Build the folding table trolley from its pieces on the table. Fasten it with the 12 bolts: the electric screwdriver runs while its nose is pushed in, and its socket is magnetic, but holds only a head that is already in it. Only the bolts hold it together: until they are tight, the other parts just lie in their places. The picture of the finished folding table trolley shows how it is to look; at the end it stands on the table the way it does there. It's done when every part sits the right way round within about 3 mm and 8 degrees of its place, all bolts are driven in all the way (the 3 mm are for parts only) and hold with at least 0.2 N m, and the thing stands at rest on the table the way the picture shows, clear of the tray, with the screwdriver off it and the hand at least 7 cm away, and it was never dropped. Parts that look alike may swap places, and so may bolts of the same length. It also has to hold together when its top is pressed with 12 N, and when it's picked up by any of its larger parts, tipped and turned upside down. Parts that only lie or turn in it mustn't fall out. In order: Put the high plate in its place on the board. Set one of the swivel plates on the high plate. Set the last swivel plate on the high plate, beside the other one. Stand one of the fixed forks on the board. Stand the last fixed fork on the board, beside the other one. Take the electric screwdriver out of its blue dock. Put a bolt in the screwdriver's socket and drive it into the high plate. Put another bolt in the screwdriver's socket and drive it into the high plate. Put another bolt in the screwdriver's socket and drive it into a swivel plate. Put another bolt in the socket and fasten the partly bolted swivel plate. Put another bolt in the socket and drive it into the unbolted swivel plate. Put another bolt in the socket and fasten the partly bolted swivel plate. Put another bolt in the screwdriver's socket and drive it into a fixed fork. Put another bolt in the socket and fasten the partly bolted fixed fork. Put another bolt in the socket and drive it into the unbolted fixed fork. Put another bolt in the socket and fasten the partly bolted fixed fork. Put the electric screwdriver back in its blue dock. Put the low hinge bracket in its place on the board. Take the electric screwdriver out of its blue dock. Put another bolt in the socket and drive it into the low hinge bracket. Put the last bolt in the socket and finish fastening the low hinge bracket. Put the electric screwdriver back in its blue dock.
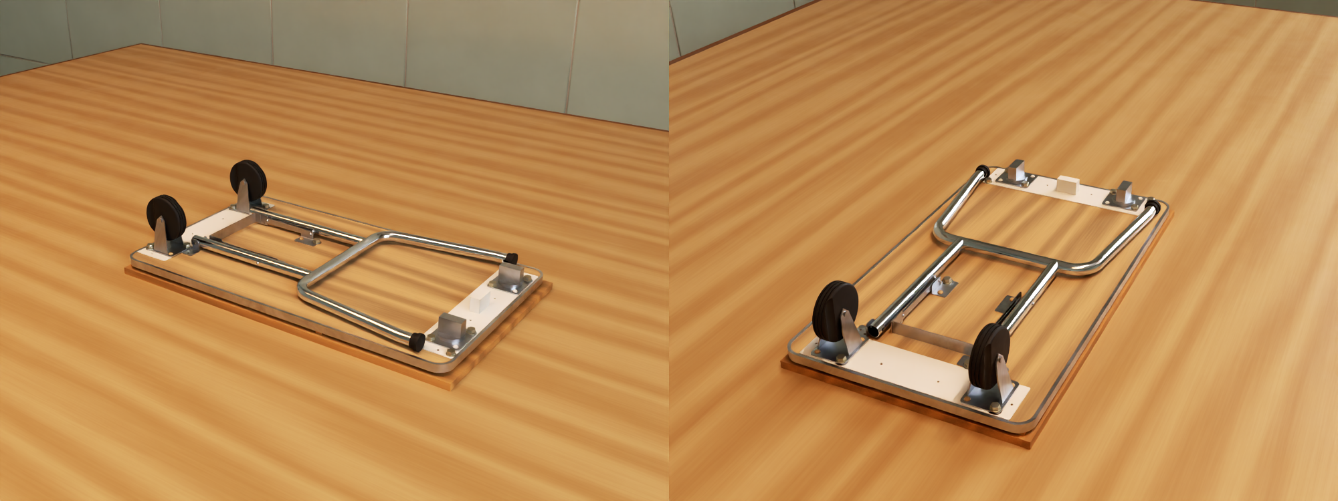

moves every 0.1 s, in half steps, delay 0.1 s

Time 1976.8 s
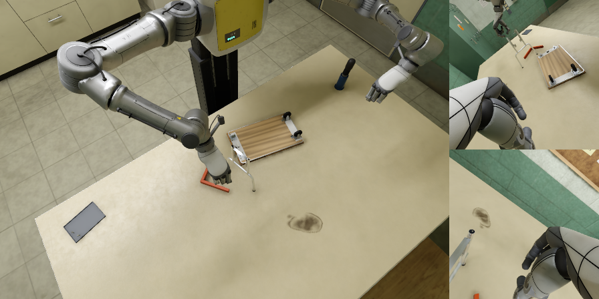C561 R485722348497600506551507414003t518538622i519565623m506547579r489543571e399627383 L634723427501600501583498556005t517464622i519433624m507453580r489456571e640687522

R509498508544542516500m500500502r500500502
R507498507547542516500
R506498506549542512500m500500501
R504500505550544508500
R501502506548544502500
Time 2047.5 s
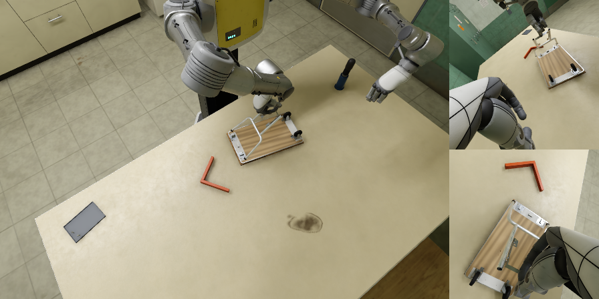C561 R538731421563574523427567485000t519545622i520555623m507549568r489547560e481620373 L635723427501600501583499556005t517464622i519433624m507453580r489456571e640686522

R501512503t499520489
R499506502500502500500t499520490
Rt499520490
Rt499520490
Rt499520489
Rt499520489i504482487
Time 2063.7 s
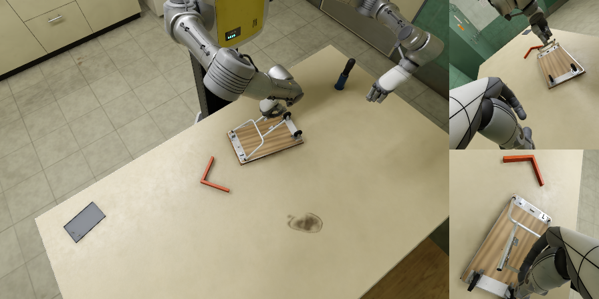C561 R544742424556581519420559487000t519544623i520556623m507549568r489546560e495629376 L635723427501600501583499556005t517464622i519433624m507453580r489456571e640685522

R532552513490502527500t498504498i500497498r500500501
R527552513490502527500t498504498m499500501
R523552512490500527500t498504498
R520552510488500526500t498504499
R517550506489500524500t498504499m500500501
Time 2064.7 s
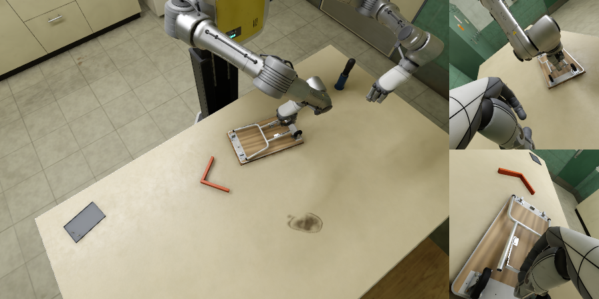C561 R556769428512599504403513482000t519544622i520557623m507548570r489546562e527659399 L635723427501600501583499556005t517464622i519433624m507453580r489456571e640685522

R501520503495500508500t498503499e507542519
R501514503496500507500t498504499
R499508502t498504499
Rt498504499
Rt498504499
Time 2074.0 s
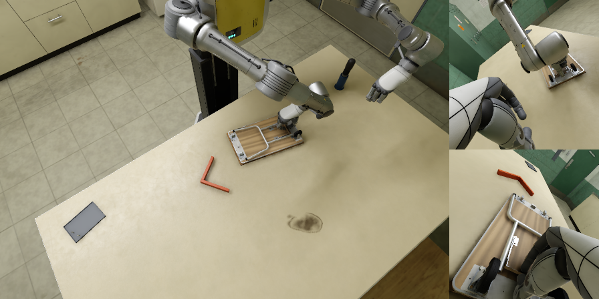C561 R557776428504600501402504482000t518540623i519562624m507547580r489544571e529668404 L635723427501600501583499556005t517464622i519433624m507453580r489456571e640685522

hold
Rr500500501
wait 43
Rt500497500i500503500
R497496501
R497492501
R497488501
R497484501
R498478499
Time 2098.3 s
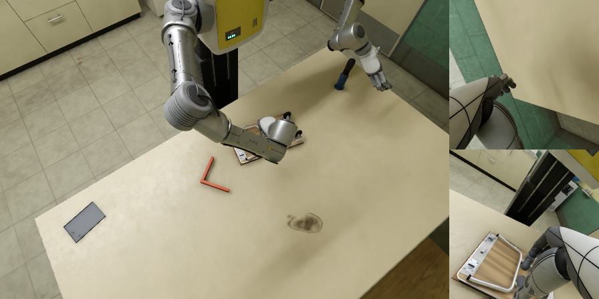C561 R524741393501600498479503598003t517537623i519564624m507547580r489544572e466645364 L657728471586542528488464592104t506539615i525357612m506357612r489357608e633685562

R438474430502566501500 L457512546489540450500
R438474430502564501500 L445524541493552460500
R436474429501564498500 L436534537498560473500
R435474427500560500500 L431546541505564484500
R435472427500556500500 L434552543510560495500
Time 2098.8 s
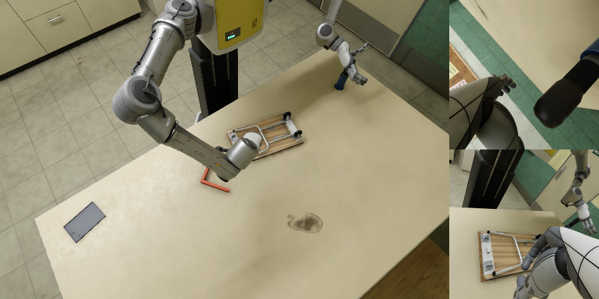C561 R507734374500600499541501591003t517537623i519564624m507547580r489544572e434639366 L643732480598510483520473594104t506539615i525357612m506357612r489357608e624679582

R438472430500554500500 L444554547517554504500
R441472436500548500500 L455550545519548507500
R445472441500540500500e448480526 L462546540521544508500
R452476448500532500500 L478540534521536508500
R457478456500524500500 L497532527518526509500
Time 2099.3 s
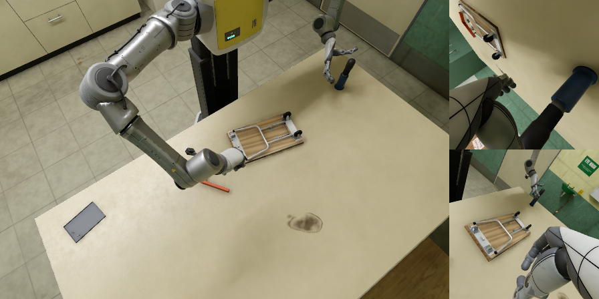C561 R492727356499600500577501564003t517537623i519564624m507547580r489544572e413635374 L627746490579519442561463570104t506539615i525357612m506357612r489357608e624659587

R464480463500514500500 L513520513512516508500
R469482471499506502500 L526508500
R480488480 L524502496
hold
L502498501
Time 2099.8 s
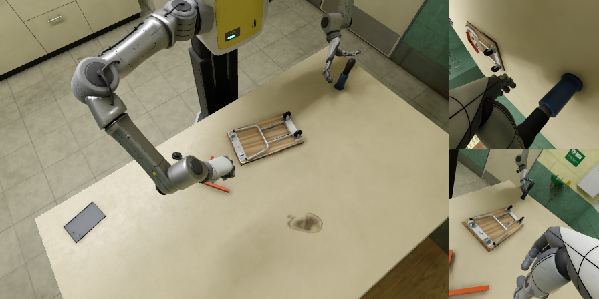C561 R484723348499600500582501557003t517537623i519564624m507547580r489544572e407633377 L631750491572527436569461561104t506539615i525357612m506357612r489357608e626653584

hold
hold
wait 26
L502498501
L514498497501500498500
L529498492
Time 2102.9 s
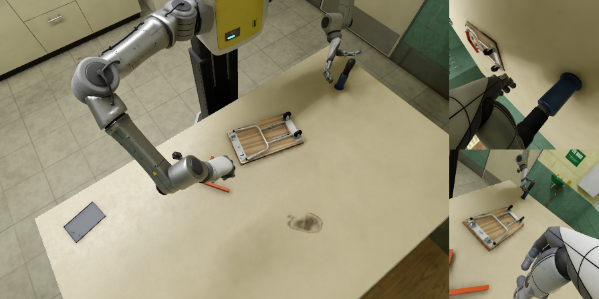C561 R484723348499600500582501557003t517537623i519564624m507547580r489544572e407633377 L631750491572527436569461561104t506539615i525357612m506357612r489357608e626653584

L541498488
L545498486
L541500491
L535500494
L525498495
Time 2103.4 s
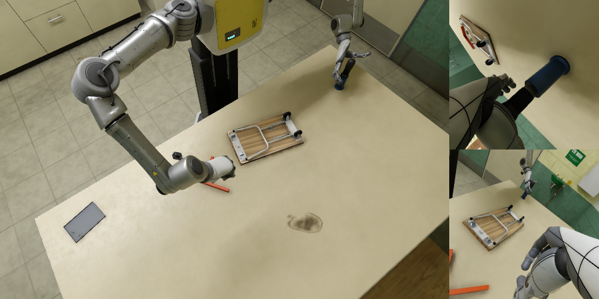C561 R484723348499600500582501557003t517537623i519564624m507547580r489544572e407633377 L642750488572526436569460561104t506539615i525357612m506357612r489357608e628652582

L517498496
hold
hold
L499498502
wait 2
Lt500497502i500503502m500500501
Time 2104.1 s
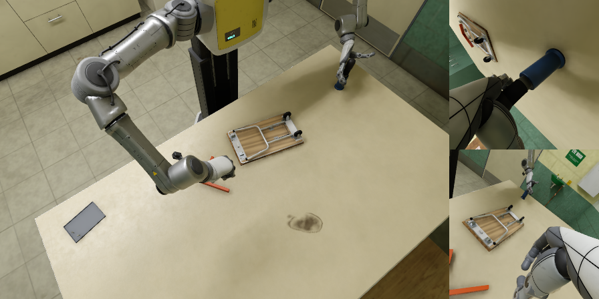C561 R484723348499600500582501557003t517537623i519564624m507547580r489544572e407633377 L646750487572527436569460561104t506539615i525357612m506357612r489357608e628652581

Lt503475515i500518507m500508504r499504502
Lt510428522i500535507m499524510r498518508
Lt518388503i500543501m499538508r497537509
Lt519395482i500533497m499534505r498544504
Li500518497m500521500r499534500
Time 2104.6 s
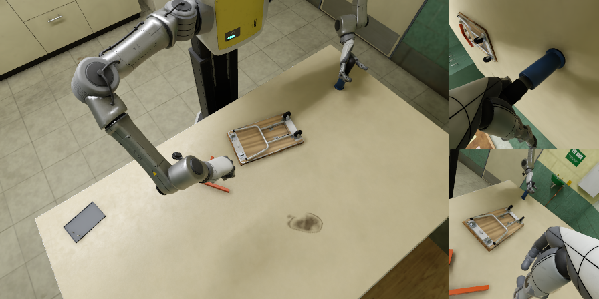C561 R484723348499600500582501557003t517537623i519564624m507547580r489544572e407633377 L646750487572527436568460561041t518451635i525399617m505389622r486385617e628652581

Lt506472482i500509497m500515498
Lt504484487r500511498
L494498501t504484487i500506497m500506499
Lt504483485m500507498r500508497
L496498500t503486488i500506499m500516492r501515492
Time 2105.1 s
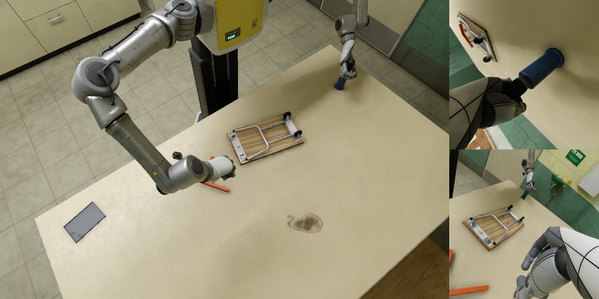C561 R484723348499600500582501557003t517537623i519564624m507547580r489544572e407633377 L646750487572526436569460561000t525418621i525408614m505409620r486415614e628652581

L498498499t503486489m500515492r501514492
Lm500514490r501513491
Lt503487489m500512489r500511489
Lm500499501r500510489
Lr500508488
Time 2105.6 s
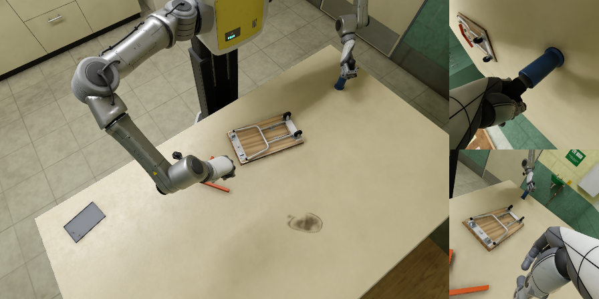C561 R484723348499600500582501557003t517537623i519564624m507547580r489544572e407633377 L646750487572526436569460561000t525418621i525408614m505431605r487436599e628652581

Lr500506488
Lr500506488
Li500508495m500502498r500503496
Li500509495m500503498r500501499
L497498501i499509495m500504497r500501499
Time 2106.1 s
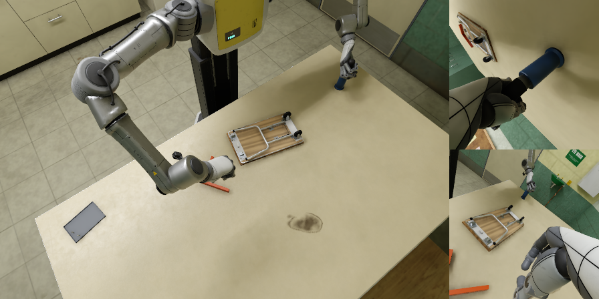C561 R484723348499600500582501557003t517537623i519564624m507547580r489544572e407633377 L646750487572527436569460561000t525417620i526407612m505426610r487444587e628652581

Li499510496m500504496
Li499511496m500505496r500501497
Lm500505495r500501497
Lm500505495
hold
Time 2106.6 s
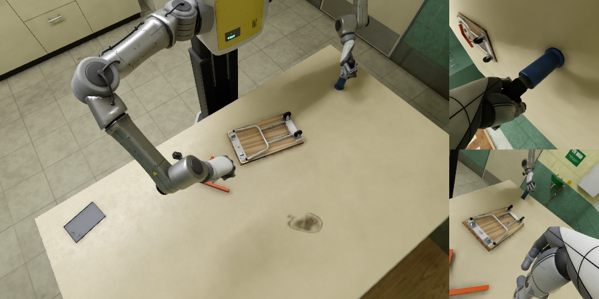C561 R484723348499600500582501557003t517537623i519564624m507547580r489544572e407633377 L646750487572526436569460561000t525418620i525409610m505432604r487445587e628652581

Lm500503497r500501497
Lm500503497
Lm500503497
Lm500503497r500501497
L497494501m500502497
L497490501m500502497
L497482501m500502497r500501497
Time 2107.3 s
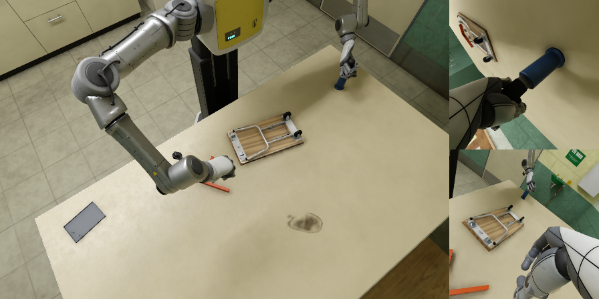C561 R484723348499600500582501557003t517537623i519564624m507547580r489544572e407633377 L646749487572526436569460561000t525418621i525410609m505436598r487445587e628652581

L497474501m500502497
L497468501m500502497r500501497
L498460503m501502497r500501497
L501454503m501502497r500501497
L499448502m500502497r500501497
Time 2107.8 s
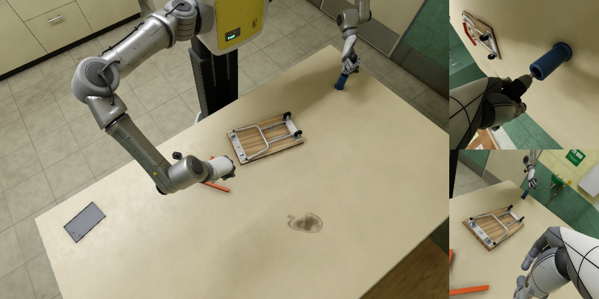C561 R484723348499600500582501557003t517537623i519564624m507547580r489544572e407633377 L646741487572526436568460561000t525419621i525410609m506437594r487446587e628645580

L499444502m499502497
L498442503
L499444502i498508498m499502497
L499452502
L499468502
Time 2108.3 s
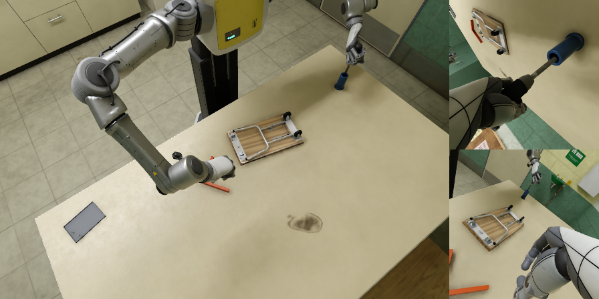C561 R484723348499600500582501557003t517537623i519564624m507547580r489544572e407633377 L646727487572527436568460561000t525419621i527411608m506437593r487446587e626628577

hold
hold
hold
L497498501
hold
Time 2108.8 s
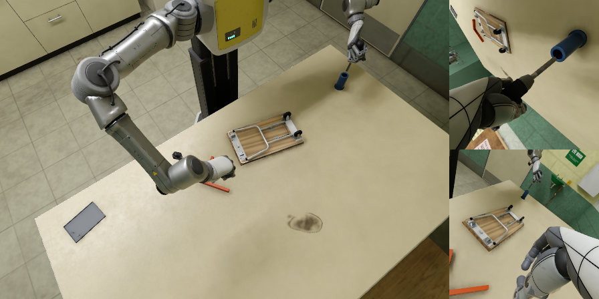C561 R484723348499600500582501557003t517537623i519564624m507547580r489544572e407633377 L646725487572526436568460561000t525419621i527412608m506437593r487446587e625624576

hold
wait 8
Lm500502497
hold
hold
Li500507499m500502497r500501497
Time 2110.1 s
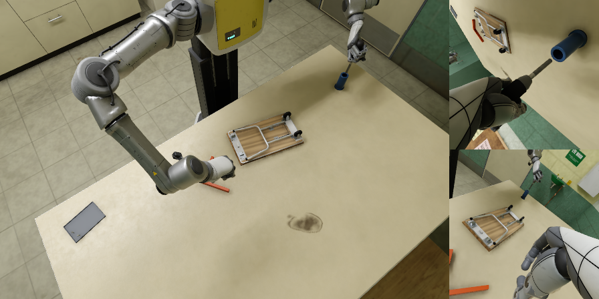C561 R484723348499600500582501557003t517537623i519564624m507547580r489544572e407633377 L646725487572526436568460561000t525419621i525412607m505438593r487447586e625624576

hold
Lr500501497
Lm500502497
Li499507499
hold
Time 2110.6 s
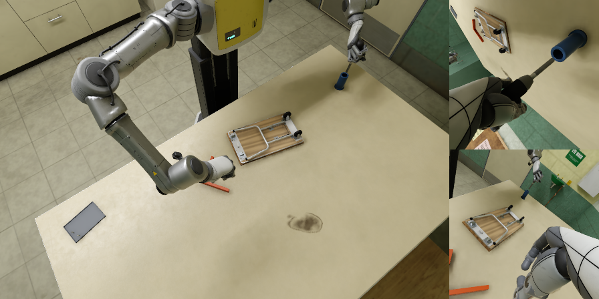C561 R484723348499600500582501557003t517537623i519564624m507547580r489544572e407633377 L646725487572526436568460561000t525419621i526413607m505439592r487448586e625624576

hold
Li500507499
hold
hold
hold
Li500507499
hold
hold
Li499507499
hold
hold
Li500507499
hold
hold
Li500507498
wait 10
L499488502
L499472502
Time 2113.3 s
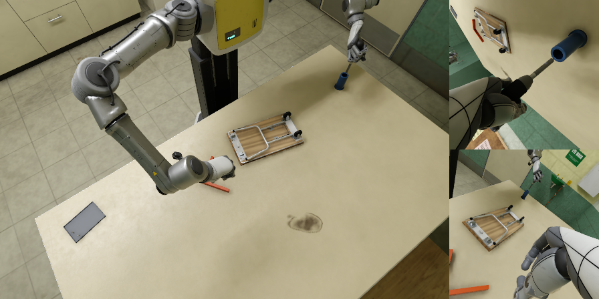C561 R484723348499600500582501557003t517537623i519564624m507547580r489544572e407633377 L646724487572526436568460561000t525419621i525414605m505439592r487448586e625624576

L499464502
L499466502
L499476502
L499488502
hold
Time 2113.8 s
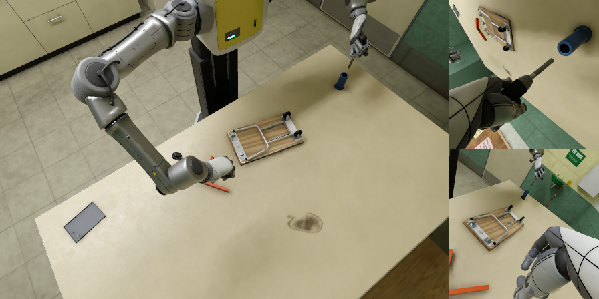C561 R484723348499600500582501557003t517537623i519564624m507547580r489544572e407633377 L647717487572526436568460561000t525419621i525414605m505439592r487448586e622616574

hold
L497498501
hold
B498496500
B494488500
B488477500
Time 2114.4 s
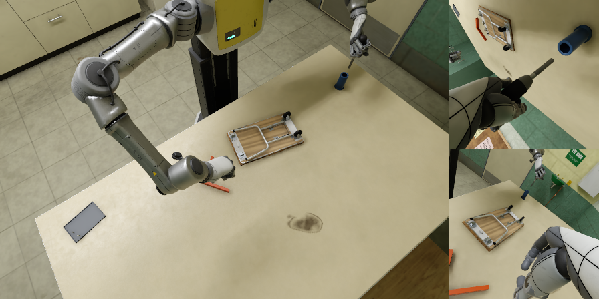C561 R484723348498600500582501557003t517537623i519564624m507547580r489544572e406633377 L646718487572526436568460561000t525419621i525414605m505439592r487448586e622616574

B483467500
B478458500
B474450500
B472446500
B472444500
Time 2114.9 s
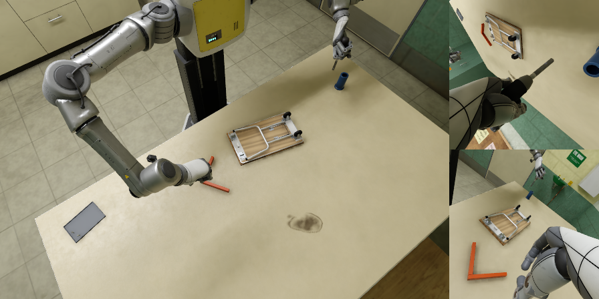C561 R462723345498600500582501557003t517537623i519564624m507547580r489544572e384633375 L624717485572526436568460561000t525419621i525414605m505439592r487448586e600615571

B471444500
B472446500
B475450500
B478456500
B482465500
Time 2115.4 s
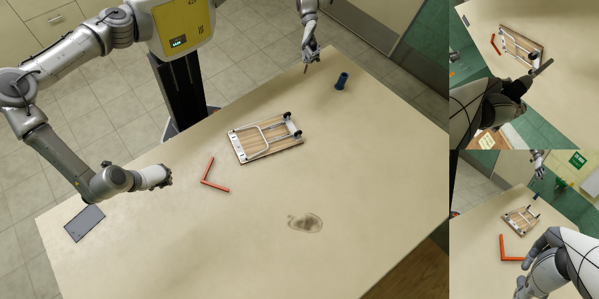C561 R429723341499600500582501557003t517537623i519564624m507547580r489544572e352633370 L591717481572526436568460561000t525419621i525414605m505439592r487448586e567616567

R505498503500500500500 B487475500
B493486500
hold
hold
hold
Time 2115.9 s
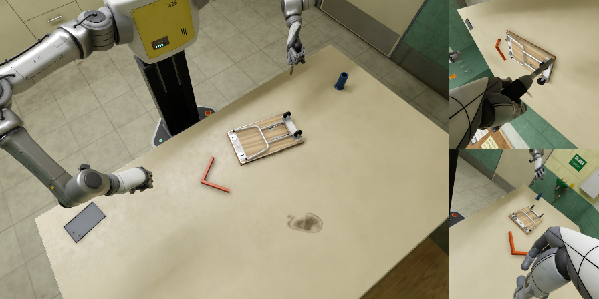C561 R416723339499600500582501557003t517537623i519564624m507547580r489544572e339633369 L578717479573526436568460561000t525419621i525414605m505439592r487448586e554616566

hold
R492498502
hold
hold
hold
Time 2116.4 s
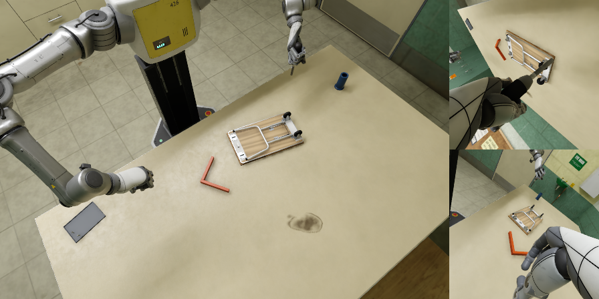C561 R416723340499600500582501557003t517537623i519564624m507547580r489544572e338633369 L578717479572526436568460561000t525419621i525414605m505439592r487448586e554616566

hold
hold
hold
hold
hold
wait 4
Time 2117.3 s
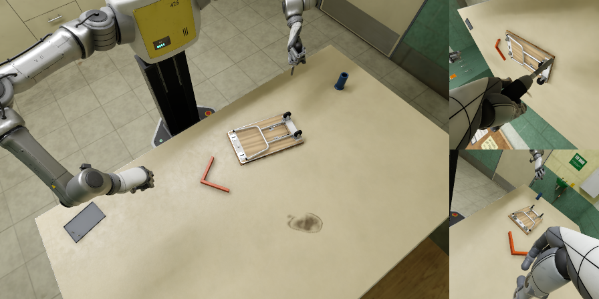C561 R416723340499600500582501557003t517537623i519564624m507547580r489544572e339633369 L579717479572526436568460561000t525419621i525414605m505439592r487448586e554616566

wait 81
R489502498500498500500t500502499i500498499
R471512493500494500500t500505498i500495498m500500499r500500498
R451522488500482500500t501505498m500500496r500500497
R432530480499460502500t500504499r500500497
R422532477498444503500t500498501i500501501m500500502r500500501
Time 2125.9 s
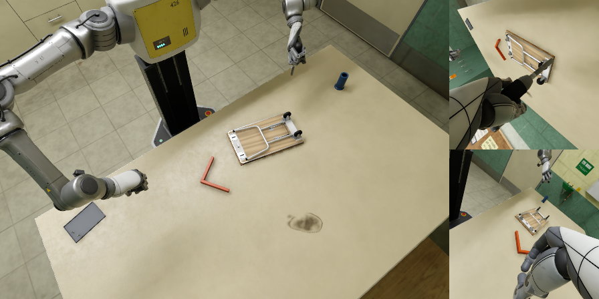C561 R409726337499600500576501565000t518542621i519560623m507547577r489544569e338635369 L579717479572526436568460561000t525419621i525414605m505439592r487448586e554616566

R422532477498436503500m500500502
R426530479500432504500m500500502
R431526482500432504500m500500501r500500501
R435522482498432506500e538510482
R437520483498432506500
